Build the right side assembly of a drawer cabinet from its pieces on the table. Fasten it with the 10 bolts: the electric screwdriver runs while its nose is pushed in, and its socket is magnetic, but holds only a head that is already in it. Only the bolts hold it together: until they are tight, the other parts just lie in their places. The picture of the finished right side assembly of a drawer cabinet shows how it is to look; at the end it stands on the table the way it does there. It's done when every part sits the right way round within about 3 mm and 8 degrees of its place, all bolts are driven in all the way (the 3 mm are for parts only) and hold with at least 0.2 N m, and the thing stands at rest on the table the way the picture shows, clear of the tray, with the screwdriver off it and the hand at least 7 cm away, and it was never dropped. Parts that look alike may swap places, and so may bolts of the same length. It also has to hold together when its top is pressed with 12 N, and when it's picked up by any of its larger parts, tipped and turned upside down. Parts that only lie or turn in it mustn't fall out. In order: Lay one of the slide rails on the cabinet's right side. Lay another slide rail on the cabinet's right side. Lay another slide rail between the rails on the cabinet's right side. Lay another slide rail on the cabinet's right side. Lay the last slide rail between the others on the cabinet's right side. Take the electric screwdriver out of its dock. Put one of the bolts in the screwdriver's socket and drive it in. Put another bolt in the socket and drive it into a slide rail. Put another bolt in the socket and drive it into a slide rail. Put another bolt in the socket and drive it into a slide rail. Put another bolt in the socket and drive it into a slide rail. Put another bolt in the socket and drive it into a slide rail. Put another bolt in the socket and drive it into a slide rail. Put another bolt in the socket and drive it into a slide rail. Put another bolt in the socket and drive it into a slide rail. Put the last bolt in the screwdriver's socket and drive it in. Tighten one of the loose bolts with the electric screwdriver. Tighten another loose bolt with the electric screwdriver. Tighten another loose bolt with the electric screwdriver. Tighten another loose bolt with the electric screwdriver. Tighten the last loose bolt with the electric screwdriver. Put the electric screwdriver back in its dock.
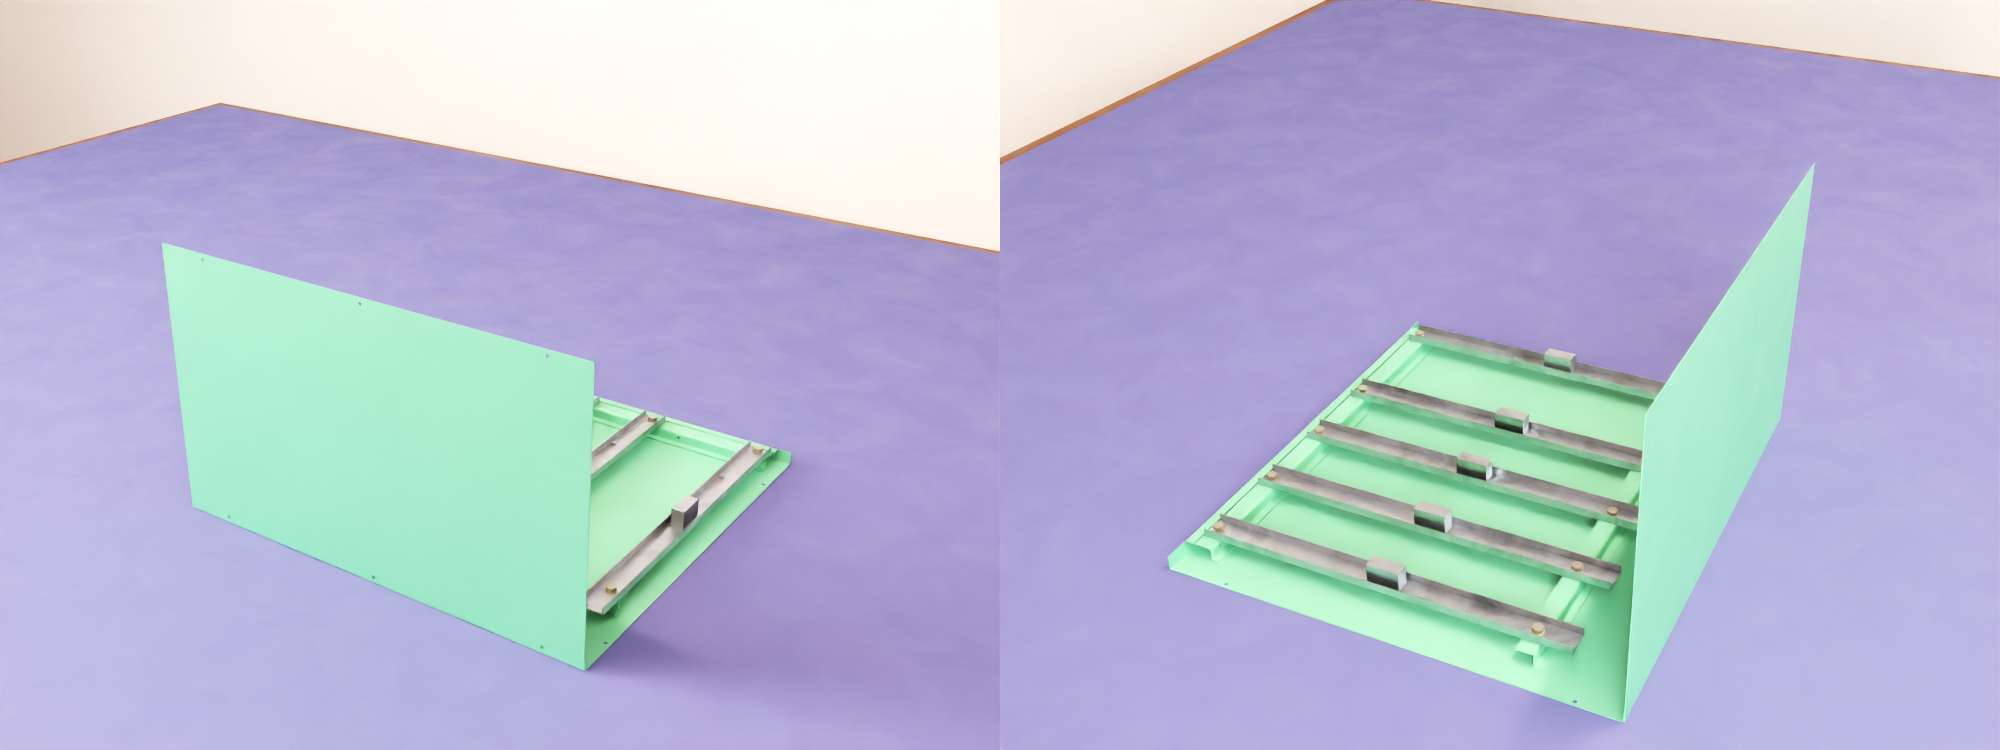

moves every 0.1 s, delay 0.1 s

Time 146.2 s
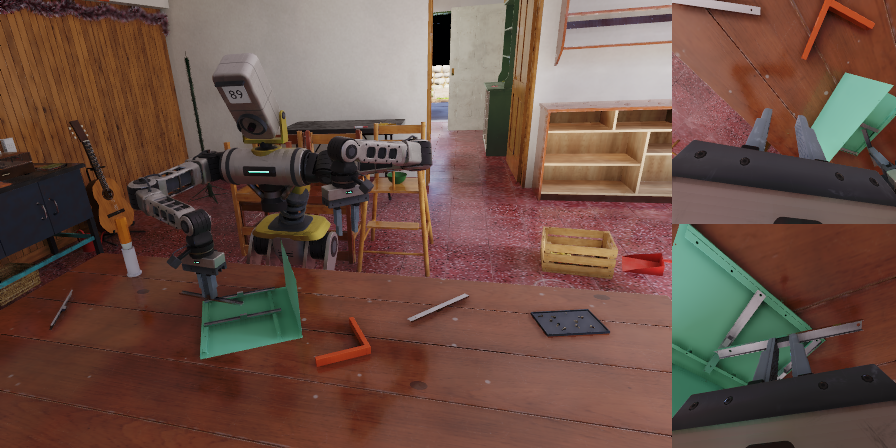C522 R405652502500600500405500532016e351590550 L504611505499600500409499458034e554573552

R528502501500472500500 L551511489500497499500
R528503501499473500500 L550514489500497499500
R527504501499476499500 L549518489
R526505501500479499500 L548521489500498499500
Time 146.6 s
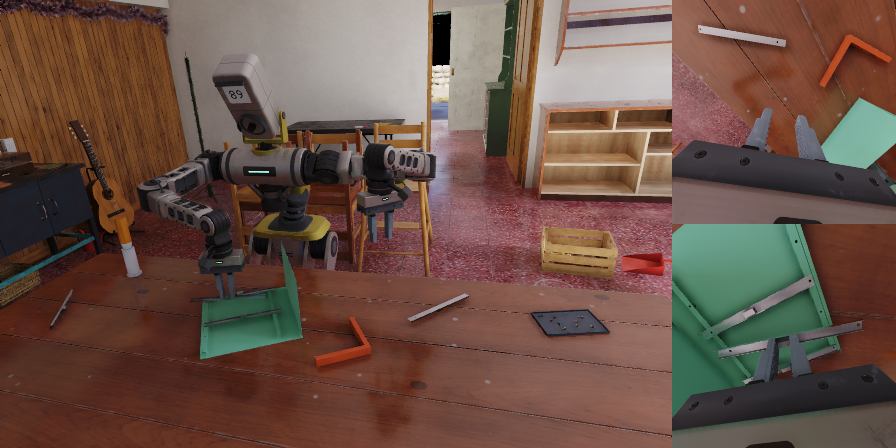C522 R418653502500600499400500491016e360590547 L525616500499600501411499455034e558583559

R519508501500487500500 L545525489500497499500
R511512501500494500500 L544529490
R504511501500498500500 L540533492499498499500
R501507500 L537536493499497499500
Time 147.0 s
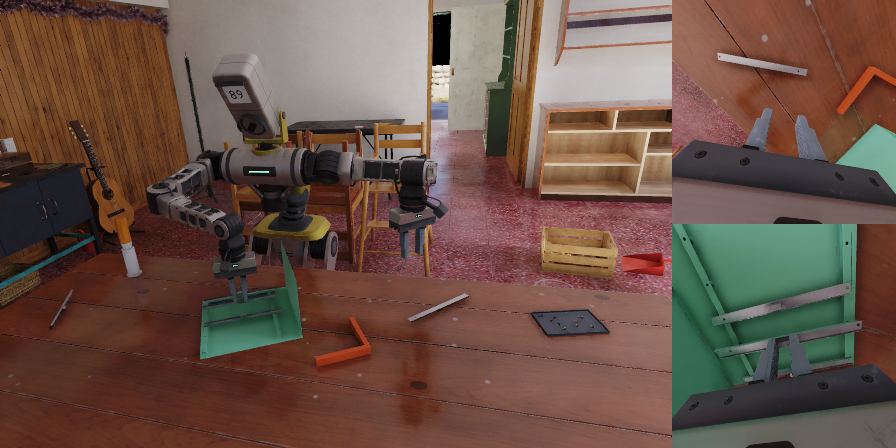C522 R424657503500600500403500474016e366592545 L544627496499600501412499452034e560589563

R500503500 L531540494
L523541495500498499500
L515538496500498499500
R500500500 L508532497499498499500
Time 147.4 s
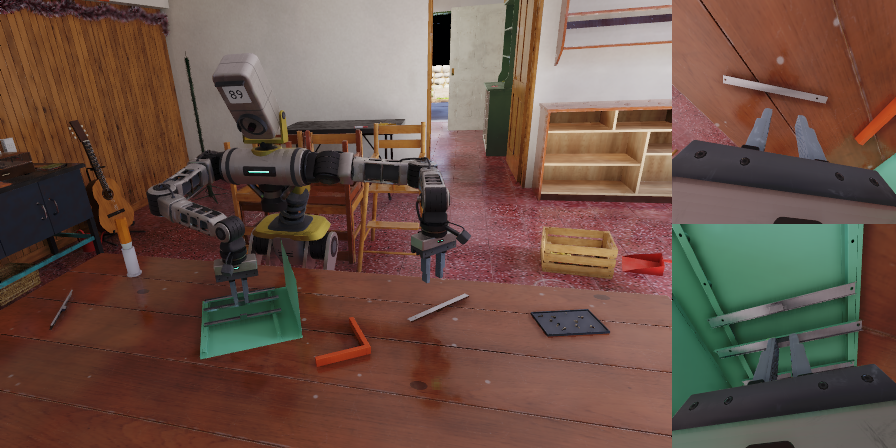C522 R425658503500600499403500474016e367593545 L556646494499600501414500449034e560591565

L503523498
L501514499500499500500
L500507500500499500500
hold
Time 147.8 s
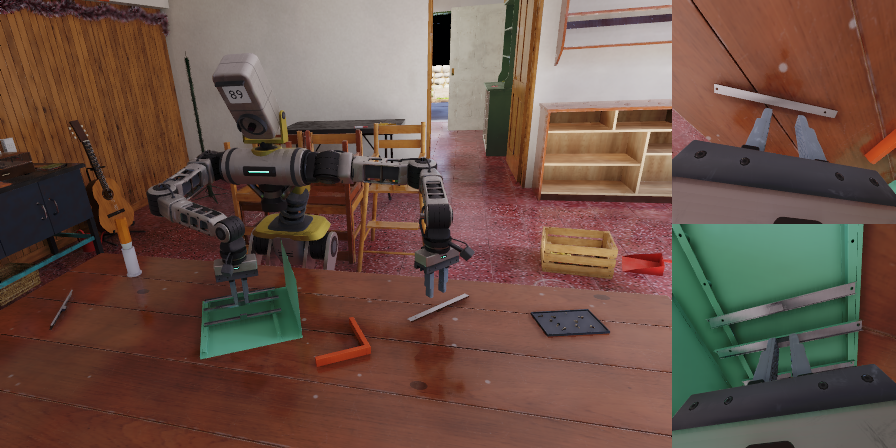C522 R425658503500600499403500474016e367593545 L557653493499600501415500448034e560590564

hold
L500500500
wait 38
R499503502
R498507505500499500500
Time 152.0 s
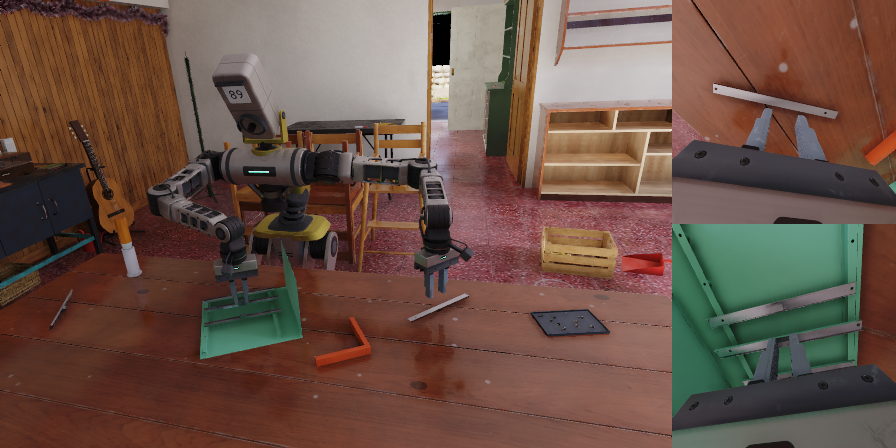C522 R425658503500600499403500474016e366594545 L557653493500600500415500447034e560591565

R498507504
R499504502
hold
hold
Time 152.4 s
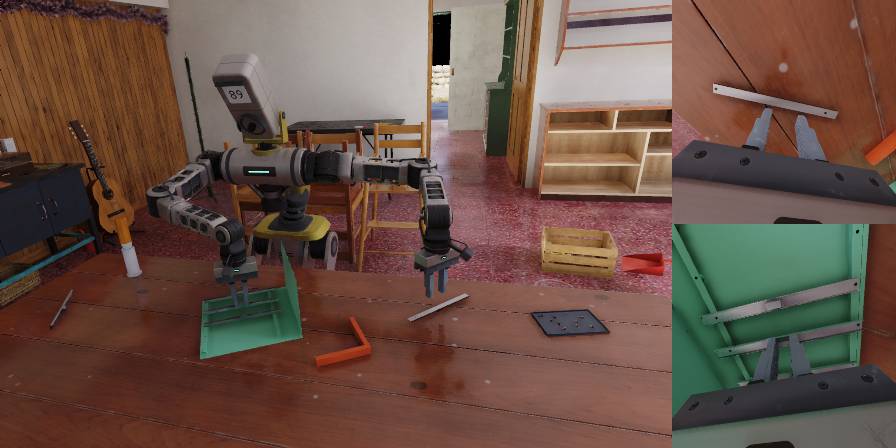C522 R424661504500600500404500473016e365595546 L557653493500600500415500447034e560591565

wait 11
R501503500
R501505500
R500506500
R500505500
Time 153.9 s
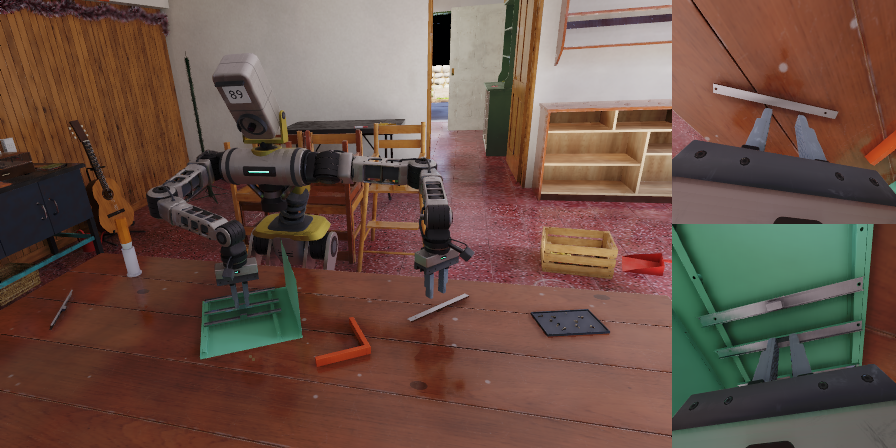C522 R424662504500600500404500473016e366595546 L557653493500600500415500447034e560591565

R500505500
R500505500
R500500500
hold
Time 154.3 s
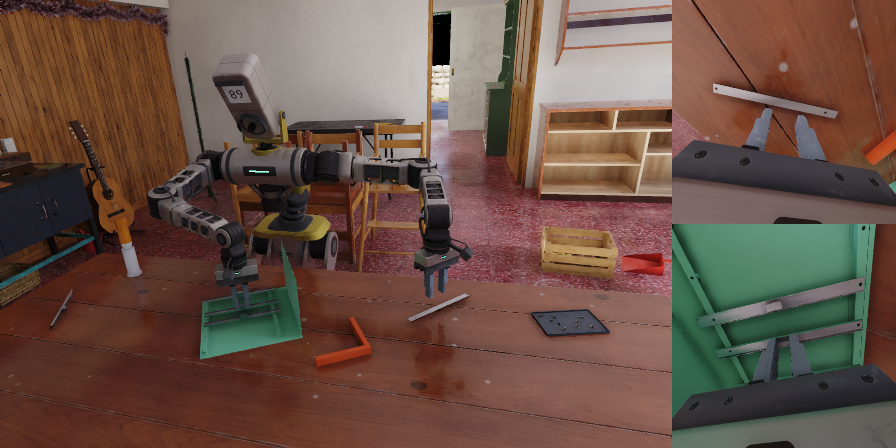C522 R424662504500600500404500473016e366596546 L557653493500600500415500447034e560590565

hold
hold
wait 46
L502503498500500500503
L507511495
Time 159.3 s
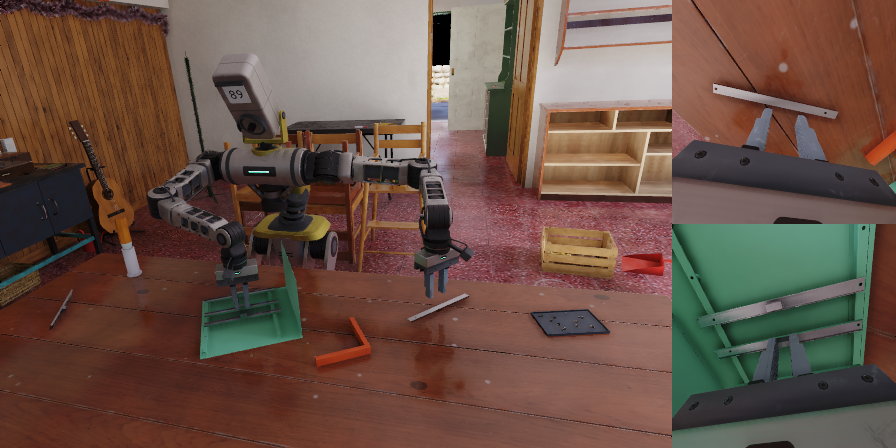C522 R424662504500600500404500473016e366596546 L557653493500600500415500447034e560591565

L511519492500500500503
L513520491
L511517492
L506513495
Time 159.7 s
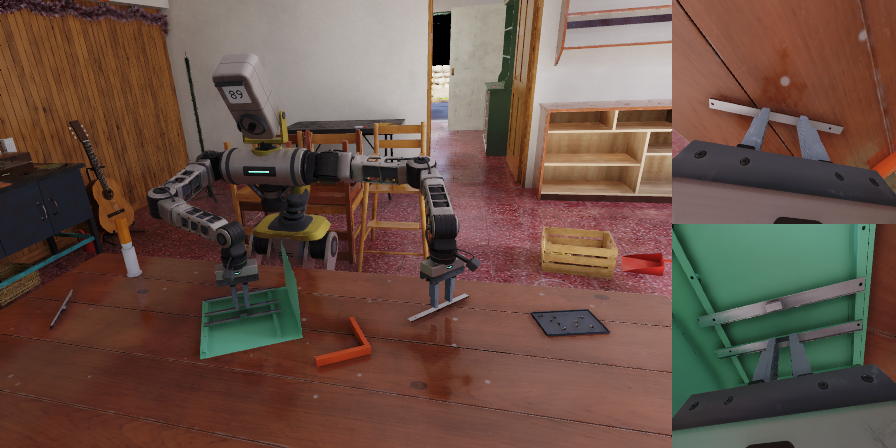C522 R424662504500600500404500473016e366596546 L561660490499600500415500447040e559588560

L502510498
L500507501
L499505502
L498501503
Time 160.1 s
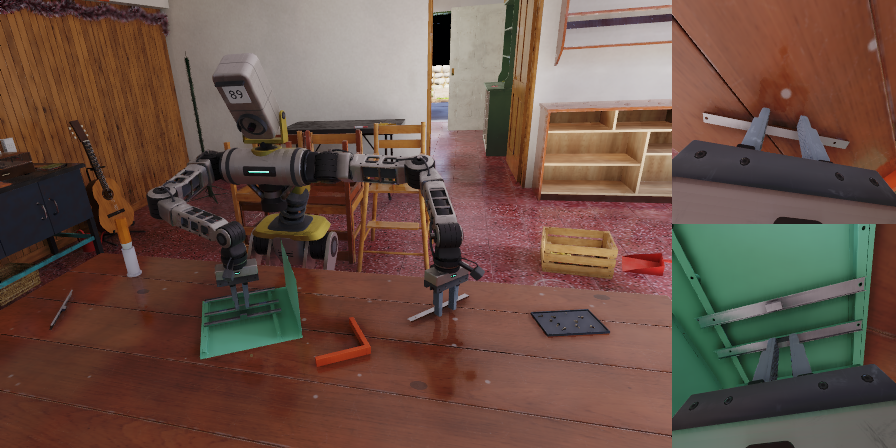C522 R424662504500600500404500473016e366596546 L563664489500600500415500447040e558587557

L497498504
L497497505
L497497505
L497498506
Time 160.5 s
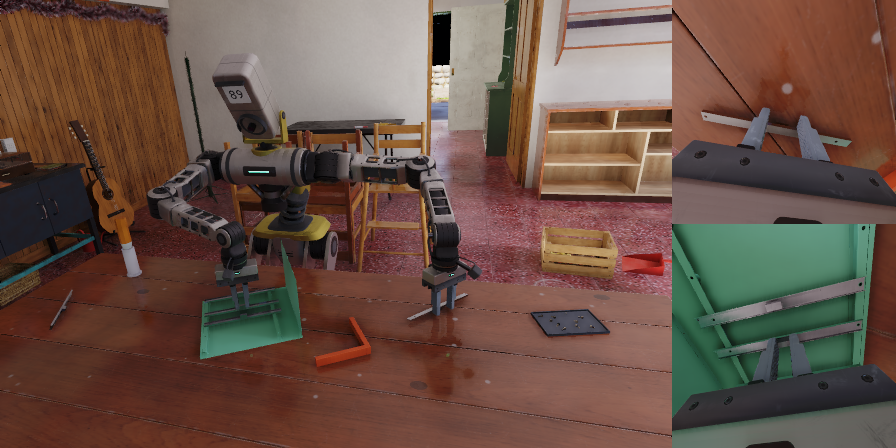C522 R424662504500600500404500473016e366596546 L562664491500600500415500447040e559588559

L496498506
L496499506
L496500506
L496501507e502499506
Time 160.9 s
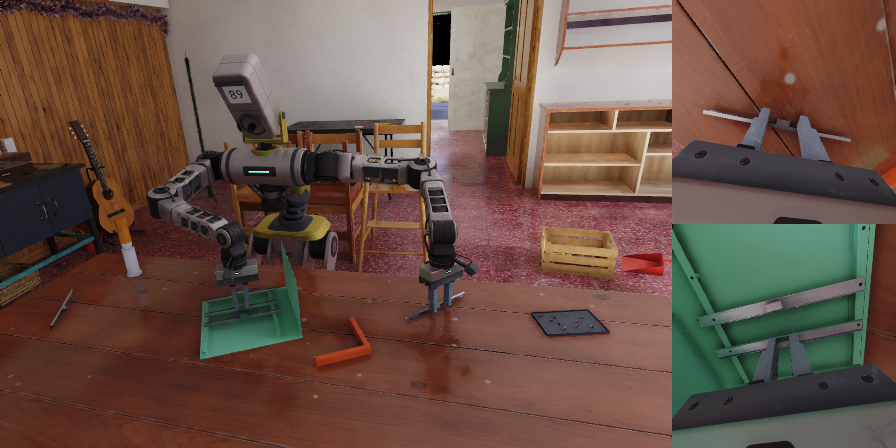C522 R424662504500600500404500473016e366596546 L560663493500600500415500447040e560589563

L496500507
L496498506
L497496506
L496492506
